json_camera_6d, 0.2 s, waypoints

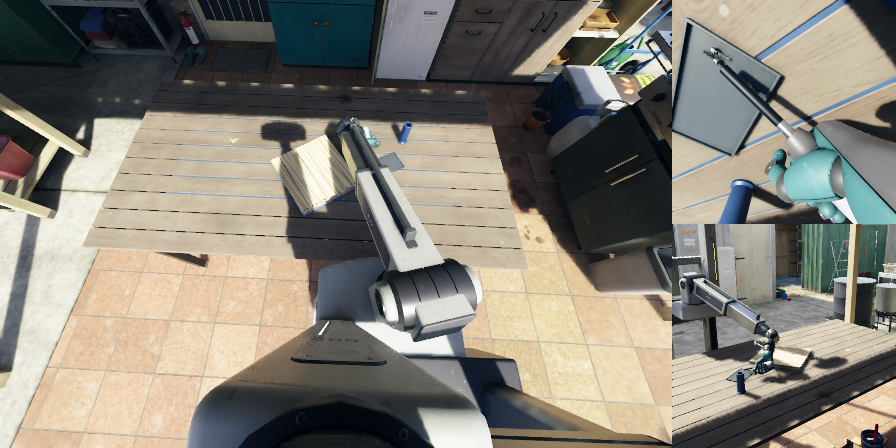R 206 -393 1045, 93 -25 26, -21 22 95, 0, tips 35 65 102, 18 32 74, 5 29 74, -8 26 68, -19 28 68. Base. Camera 884, 0 -36 -93
{"arm": {"position": [0.206, -0.393, 1.045], "rotation": [0.297, 0.943, -0.153, -0.205, 0.219, 0.954], "gripper": 0.000, "thumb": [0.035, 0.065, 0.102], "index": [0.018, 0.032, 0.074], "middle": [0.005, 0.029, 0.074], "ring": [-0.008, 0.026, 0.068], "little": [-0.019, 0.028, 0.068]}, "base": [0.000, 0.000, 0.000]}

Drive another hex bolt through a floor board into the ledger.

{"arm": {"position": [0.207, -0.390, 1.048], "rotation": [0.294, 0.943, -0.158, -0.217, 0.227, 0.949], "gripper": 0.000, "thumb": [0.034, 0.068, 0.101], "index": [0.020, 0.032, 0.074], "middle": [0.005, 0.029, 0.074], "ring": [-0.008, 0.027, 0.056], "little": [-0.018, 0.028, 0.048]}, "base": [0.000, 0.000, 0.000]}
